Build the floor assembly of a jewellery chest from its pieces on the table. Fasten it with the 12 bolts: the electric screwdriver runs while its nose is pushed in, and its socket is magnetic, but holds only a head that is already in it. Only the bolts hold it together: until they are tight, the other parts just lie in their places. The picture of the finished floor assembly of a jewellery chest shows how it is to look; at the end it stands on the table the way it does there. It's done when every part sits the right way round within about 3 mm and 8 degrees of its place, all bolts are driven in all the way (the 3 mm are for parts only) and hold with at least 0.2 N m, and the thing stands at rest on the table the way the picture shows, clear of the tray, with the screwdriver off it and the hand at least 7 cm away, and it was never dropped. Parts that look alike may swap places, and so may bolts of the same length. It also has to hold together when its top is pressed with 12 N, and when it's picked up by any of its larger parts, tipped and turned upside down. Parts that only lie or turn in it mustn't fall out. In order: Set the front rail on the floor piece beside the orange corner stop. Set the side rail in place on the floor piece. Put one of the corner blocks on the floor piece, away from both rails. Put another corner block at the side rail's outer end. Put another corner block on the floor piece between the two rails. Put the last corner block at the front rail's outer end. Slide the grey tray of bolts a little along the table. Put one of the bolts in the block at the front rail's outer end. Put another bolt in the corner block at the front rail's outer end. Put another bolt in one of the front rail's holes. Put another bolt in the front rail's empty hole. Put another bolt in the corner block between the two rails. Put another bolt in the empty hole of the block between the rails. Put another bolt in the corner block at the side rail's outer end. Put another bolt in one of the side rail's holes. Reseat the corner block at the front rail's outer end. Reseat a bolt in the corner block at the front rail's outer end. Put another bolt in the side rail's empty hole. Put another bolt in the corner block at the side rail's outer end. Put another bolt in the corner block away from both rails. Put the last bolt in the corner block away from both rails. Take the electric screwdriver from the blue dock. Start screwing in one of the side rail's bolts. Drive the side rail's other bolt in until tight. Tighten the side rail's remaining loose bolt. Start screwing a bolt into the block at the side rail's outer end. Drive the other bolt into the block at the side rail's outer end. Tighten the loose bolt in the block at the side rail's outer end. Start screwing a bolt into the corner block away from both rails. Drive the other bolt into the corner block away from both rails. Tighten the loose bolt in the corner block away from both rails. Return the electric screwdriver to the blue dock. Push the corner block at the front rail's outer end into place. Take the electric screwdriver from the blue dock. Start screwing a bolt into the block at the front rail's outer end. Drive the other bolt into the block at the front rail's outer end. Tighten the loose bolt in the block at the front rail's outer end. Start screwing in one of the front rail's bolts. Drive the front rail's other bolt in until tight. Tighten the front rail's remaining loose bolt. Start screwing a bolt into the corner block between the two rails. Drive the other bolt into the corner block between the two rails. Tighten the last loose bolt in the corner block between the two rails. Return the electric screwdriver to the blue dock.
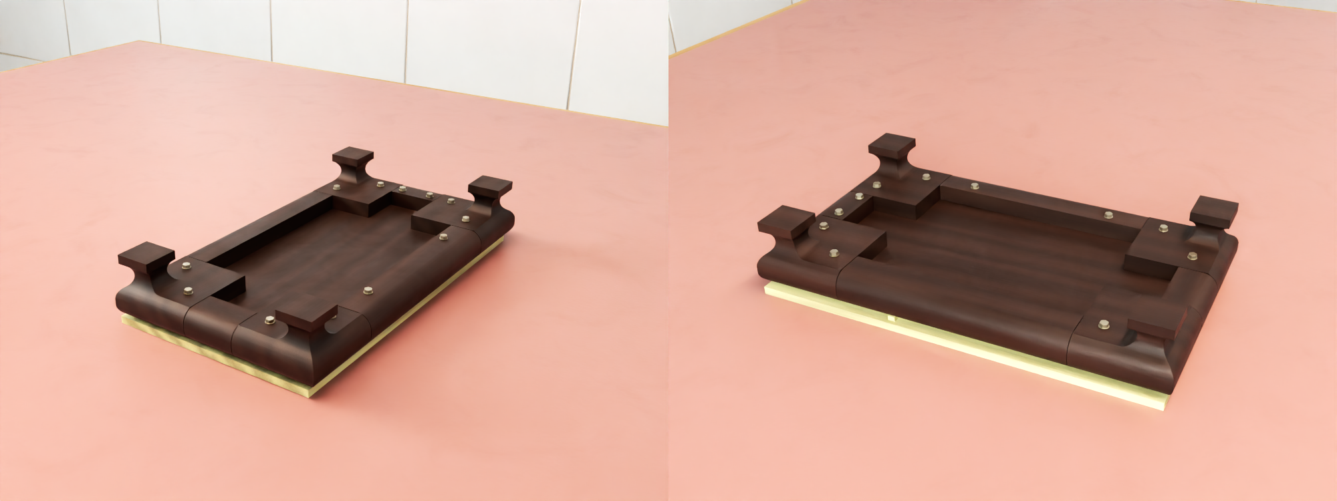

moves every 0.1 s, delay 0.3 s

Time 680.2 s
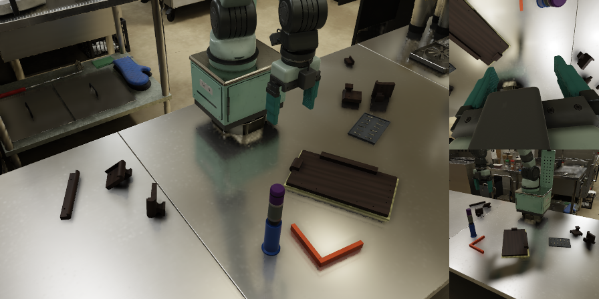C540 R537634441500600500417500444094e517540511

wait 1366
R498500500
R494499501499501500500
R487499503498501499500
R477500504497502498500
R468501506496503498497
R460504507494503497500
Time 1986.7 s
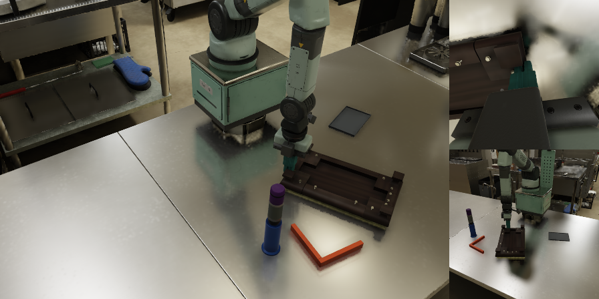C540 R547710475500600500413500549003e544570483

hold
hold
hold
hold
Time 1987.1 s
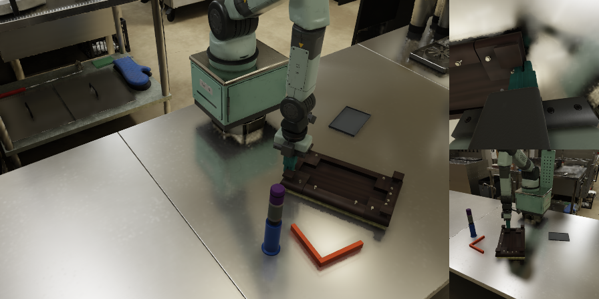C540 R547710475500600500413500549003e544570483

hold
hold
R500499500
R500498500
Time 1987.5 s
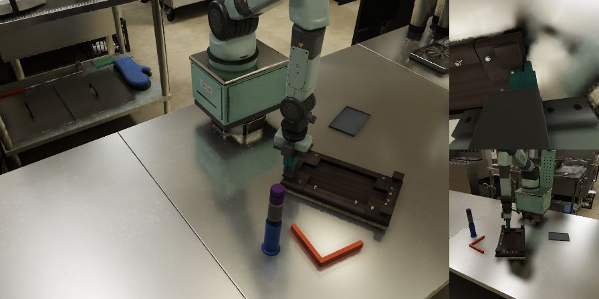C540 R547710475500600500413500549003e544570483

R500498500
R500498500
R500498500
R500498500
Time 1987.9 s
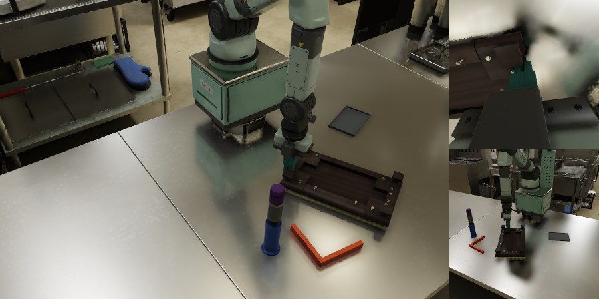C540 R547710475500600500413500549003e543570483

hold
R500498500
R500498500
R500498500
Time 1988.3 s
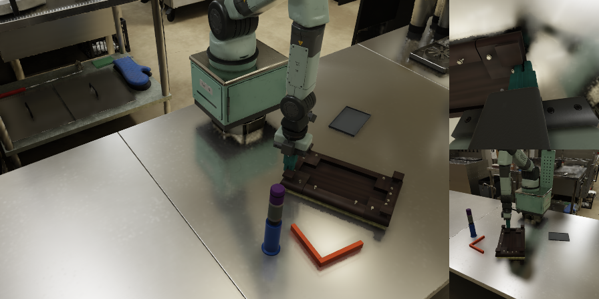C540 R547709475500600500413500549003e543569483

hold
R500498500
R500497500
R500497500
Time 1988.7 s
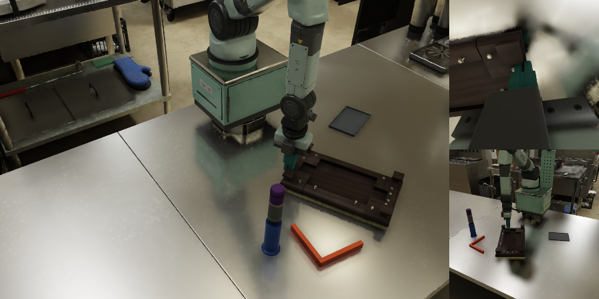C540 R547708475500600500413500549003e543568484

R500498500
R500498500
hold
hold
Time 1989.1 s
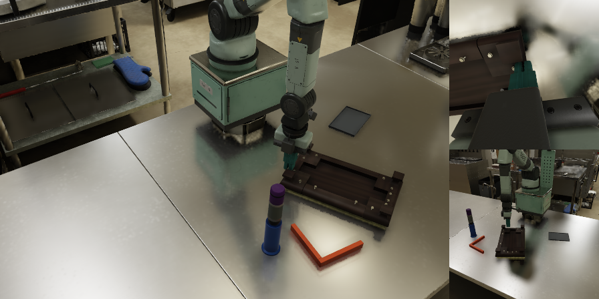C540 R547707475500600500413500549003e542567484

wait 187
R500499500
R500496500
R500492500
R500484499
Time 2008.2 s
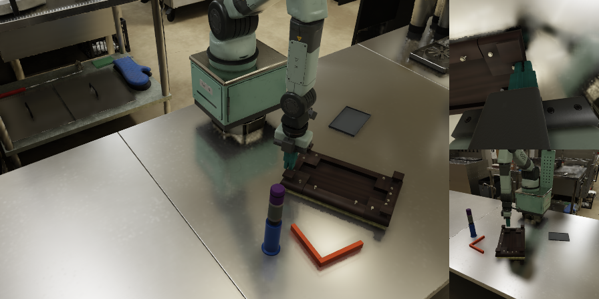C540 R547706475500600500413500549003e542567484

R500476497500498500500
R498469493500496500500
R497463488500494500506
R495461482500490500500
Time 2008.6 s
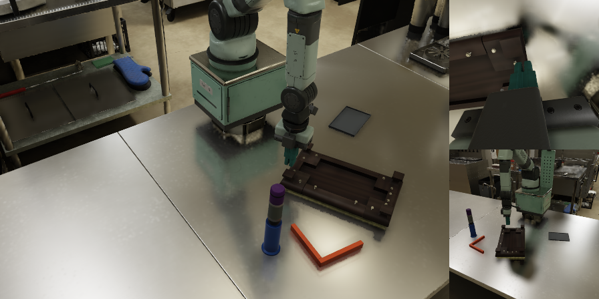C540 R547698474500600499412500547003e537561487

R493461476500486500516
R491464470500483500500
R490467466500481500513
R489470462501480500500
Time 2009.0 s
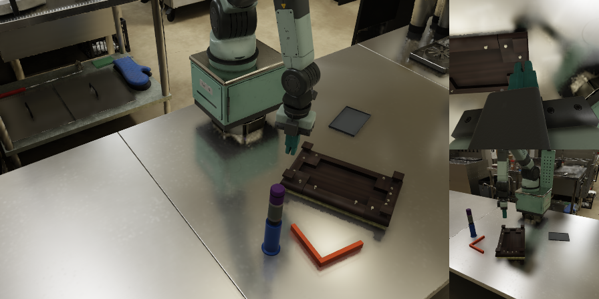C540 R545683467500600499406500535019e521551493

R489472460501478500514
R489476459500477500500
R488478457500477500512e478509489
R487481457500476500500
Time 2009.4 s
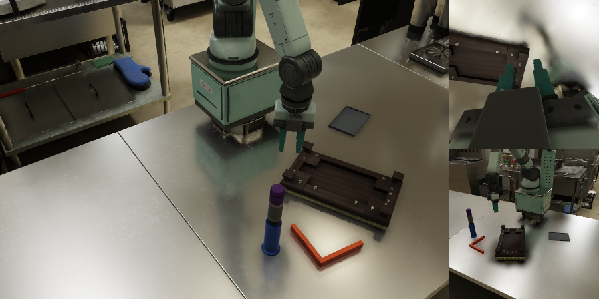C540 R540668448500600500400500500046e509549493

R487483455500475500504
R487487455500476500500
R486490456500476500500
R489494463499479500500
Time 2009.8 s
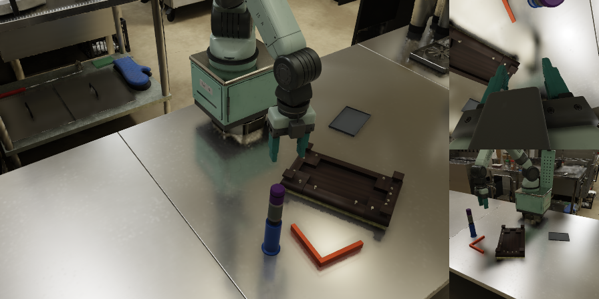C540 R536660432500600500405500469062e500554487

R490498469499483500500
R494501480500489500500
R496502488500494500500
R499501495499497500500
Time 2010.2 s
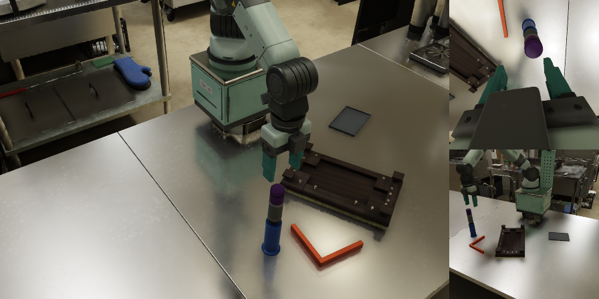C540 R530657414501600500421500439062e496563479

hold
R500500500
hold
hold
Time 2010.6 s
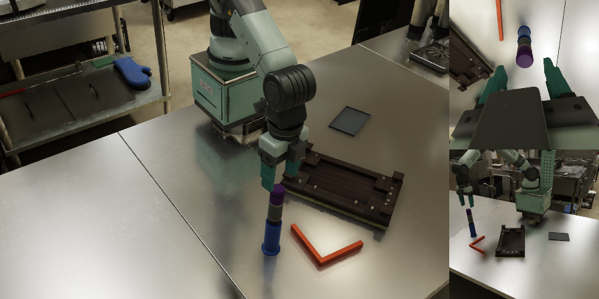C540 R530658412501600499424500436062e495565477

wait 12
R500502500
R500505500500500500503
R500510500
R500514500500500500495e498507494
R500519500
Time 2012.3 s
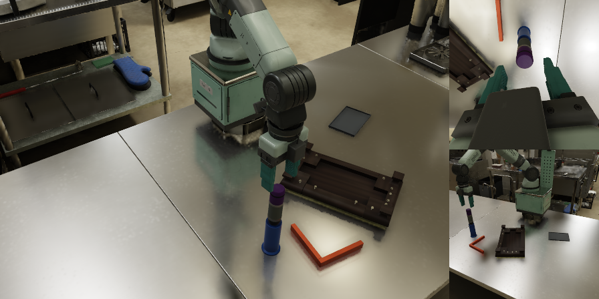C540 R530659412500600499423500436062e495565477

R499522500500500500488
R500523501
R500523501500500500495
R500522500
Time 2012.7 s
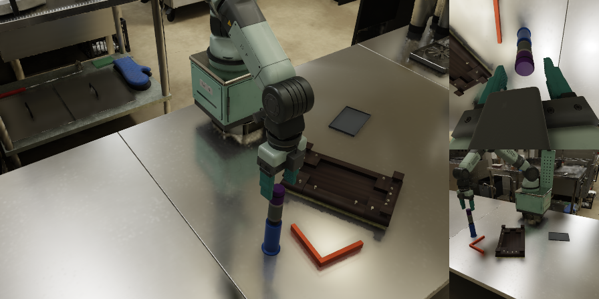C540 R530667412500600500423500436053e495569474

R500520499500500500497
R500517499
R500514500
R500508500
